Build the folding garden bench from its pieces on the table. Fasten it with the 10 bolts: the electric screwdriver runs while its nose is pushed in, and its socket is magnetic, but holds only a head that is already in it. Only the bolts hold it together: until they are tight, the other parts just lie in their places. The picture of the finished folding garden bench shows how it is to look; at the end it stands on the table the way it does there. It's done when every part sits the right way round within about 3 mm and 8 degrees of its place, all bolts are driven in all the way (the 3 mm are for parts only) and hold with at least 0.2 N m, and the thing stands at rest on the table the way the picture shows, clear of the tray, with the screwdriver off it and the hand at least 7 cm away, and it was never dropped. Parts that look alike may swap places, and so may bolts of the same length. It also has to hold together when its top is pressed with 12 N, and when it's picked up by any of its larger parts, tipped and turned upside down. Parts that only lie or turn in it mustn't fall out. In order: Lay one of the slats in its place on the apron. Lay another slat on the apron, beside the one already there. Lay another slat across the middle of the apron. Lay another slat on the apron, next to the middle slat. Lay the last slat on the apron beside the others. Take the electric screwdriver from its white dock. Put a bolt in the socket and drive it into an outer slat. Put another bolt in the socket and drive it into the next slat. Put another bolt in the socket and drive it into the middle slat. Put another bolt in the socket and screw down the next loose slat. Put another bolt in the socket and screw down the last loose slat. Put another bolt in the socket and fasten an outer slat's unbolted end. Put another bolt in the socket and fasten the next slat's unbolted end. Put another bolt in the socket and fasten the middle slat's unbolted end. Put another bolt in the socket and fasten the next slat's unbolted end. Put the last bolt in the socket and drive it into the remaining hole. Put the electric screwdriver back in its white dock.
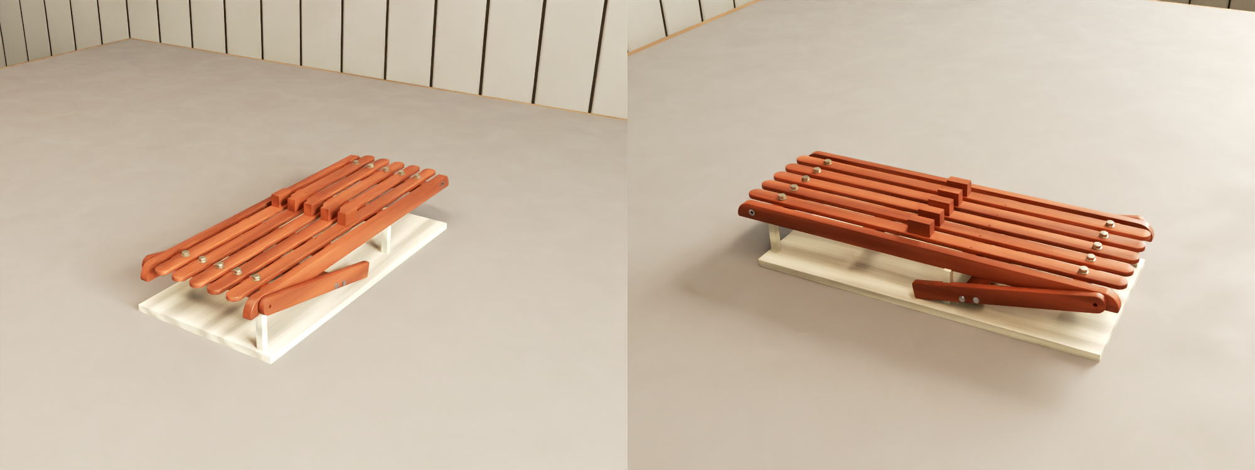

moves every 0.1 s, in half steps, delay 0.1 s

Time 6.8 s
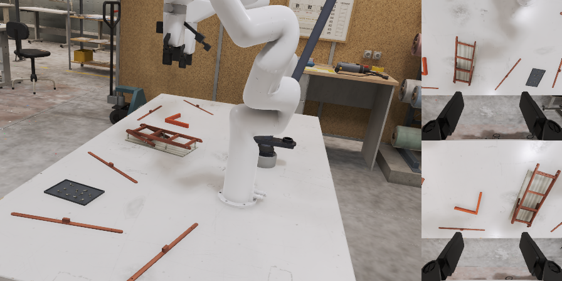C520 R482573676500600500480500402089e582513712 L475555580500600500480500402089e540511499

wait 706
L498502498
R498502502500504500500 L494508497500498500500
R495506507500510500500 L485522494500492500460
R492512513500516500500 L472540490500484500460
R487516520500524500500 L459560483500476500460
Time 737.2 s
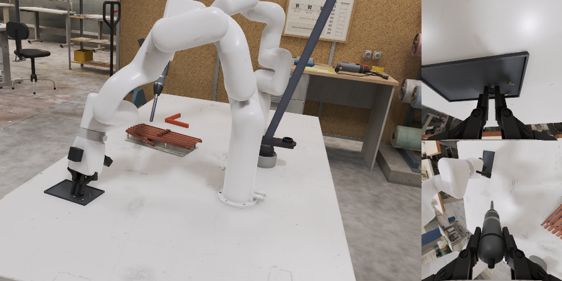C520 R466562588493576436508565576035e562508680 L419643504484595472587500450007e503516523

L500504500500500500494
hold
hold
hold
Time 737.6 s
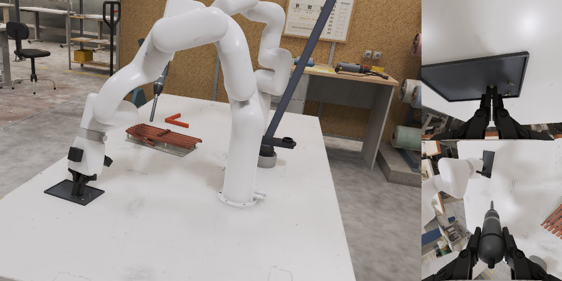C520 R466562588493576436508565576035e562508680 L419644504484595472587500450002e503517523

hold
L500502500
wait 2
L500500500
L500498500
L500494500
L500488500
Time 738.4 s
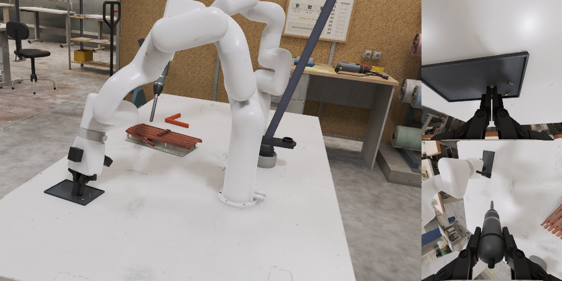C520 R466562588493576436508565576035e562508680 L419644504484595472587500450001e503516523

L498484500
L500486500
hold
L500496500
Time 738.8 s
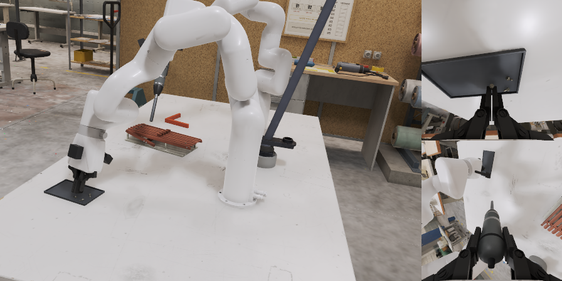C520 R466562588493576436508565576035e562508680 L419641504484595472587500450001e505515523

hold
hold
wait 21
L500496500
L498490502502500498500
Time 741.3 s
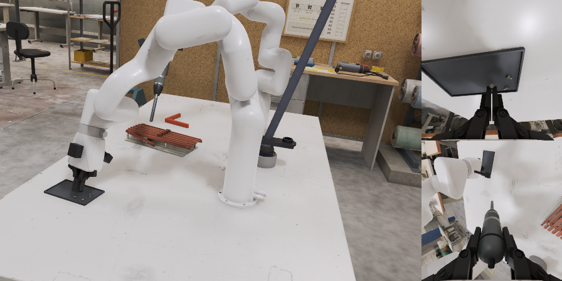C520 R466562588493576436508565576035e562508680 L419640504484595472587500450002e505515523

L500476512503498494500
L502462526506496487500
L510450547509496481500
L524450561515496474500
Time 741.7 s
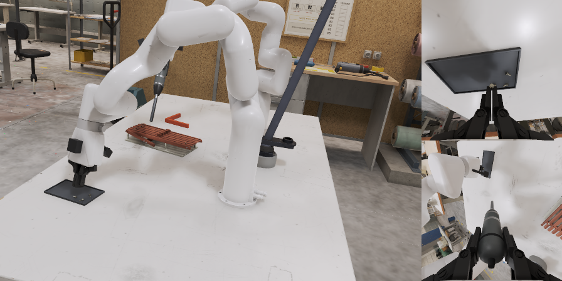C520 R466562588493576436508565576035e562508680 L419635508490596475587497452002e509513523

L538452574518494469500
L549456578519492465500
L561464577519494465500
L570466573519494465500
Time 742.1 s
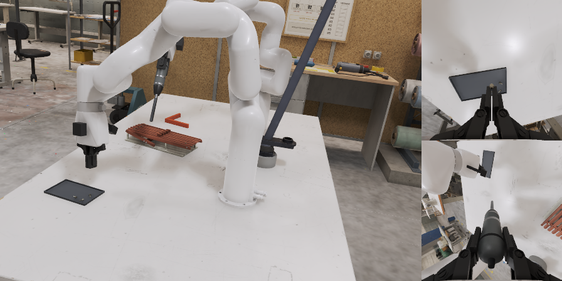C520 R466562588493576436508565576035e562508680 L429624525514598489587482454002e513512525

L578468566519492465500
L581470562522492467500
L584466555522494467500
L583462549522494467500
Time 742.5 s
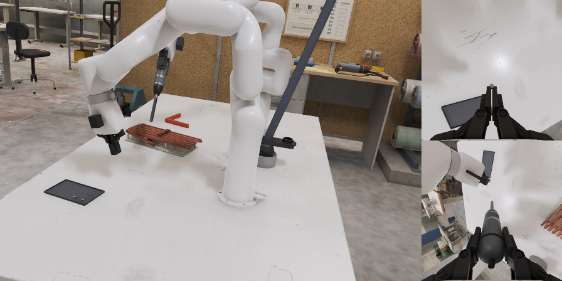C520 R466562588493576435508565576035e562508680 L446617538536593504584469455002e518510525

L576460542520494469500
L561460534517494476500
L542464527512496482500
L525474519507498489500
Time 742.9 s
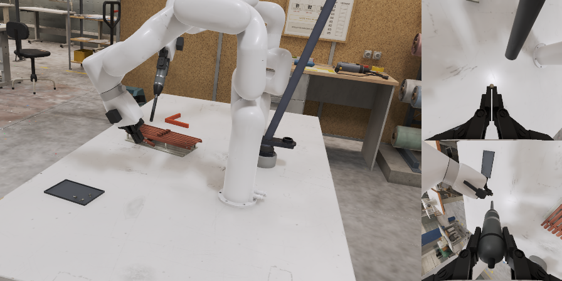C520 R466562588493576436508565576035e562508680 L458610545550585515580462453002e522509525

L512486511
L505492505
hold
hold
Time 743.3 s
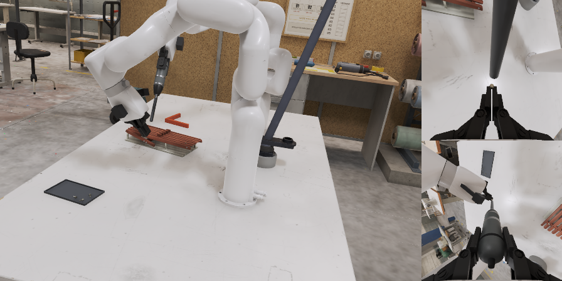C520 R466562588493576436508565576035e562508680 L460607547553583517579460453002e523509525

hold
hold
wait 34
L498498502500502498500
L499492508499508494500
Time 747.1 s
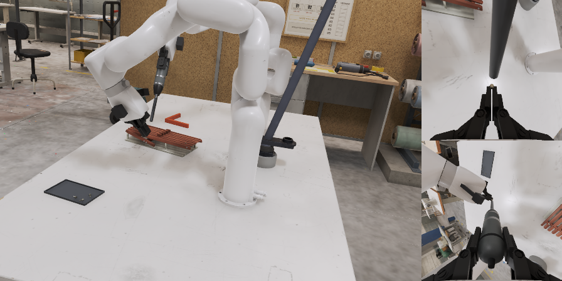C520 R466562588493576436508565576035e562508680 L460607547554583516578459452002e522509525

L500486514501514490500
L498484516500516488500
R500498500498500500500 L498486514500516486500
L500488514498516488500
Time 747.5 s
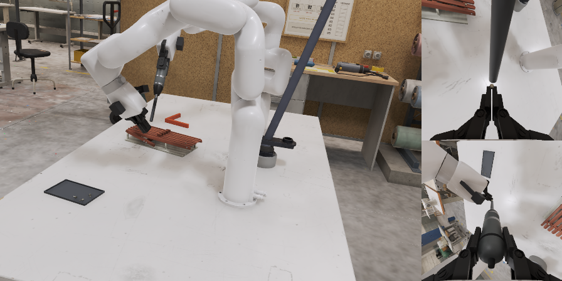C520 R466562588493576435508565576035e562508680 L460604550562578510568453444002e516511526

L500488512499516490500
L499488508
L501492506
L501494506
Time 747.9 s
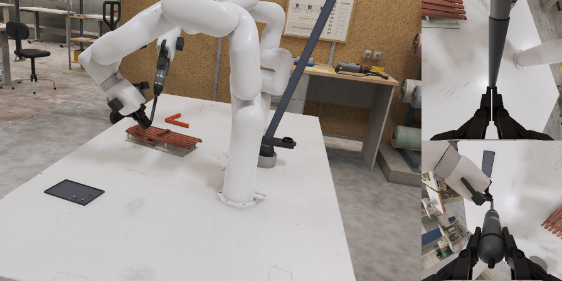C520 R466562588493576435508565575035e563508680 L460602552565576506564451441002e513512527

L501496504
hold
L500496502
L500498502
hold
